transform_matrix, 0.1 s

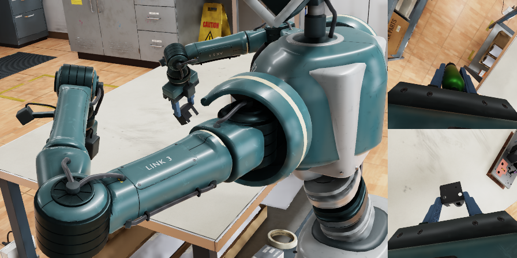R 558 -316 184, 20 -37 -91, -22 -92 33, 51. L 373 329 306, 24 8 -97, 32 -95 0, 34. Base. Camera -282 857 776, 52 -75 -42, -84 -54 -7
right matrix: 0.955 -0.221 0.201 0.558 -0.134 -0.919 -0.371 -0.316 0.266 0.327 -0.907 0.184; gripper: 0.051
left matrix: 0.915 0.324 0.241 0.373 0.313 -0.946 0.081 0.329 0.254 0.002 -0.967 0.306; gripper: 0.034
base: 0.000 0.000 0.000

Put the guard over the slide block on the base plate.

right matrix: 0.824 -0.510 0.248 0.563 -0.376 -0.818 -0.435 -0.346 0.424 0.265 -0.866 0.195; gripper: 0.042
left matrix: 0.915 0.324 0.241 0.373 0.313 -0.946 0.081 0.329 0.254 0.002 -0.967 0.307; gripper: 0.000
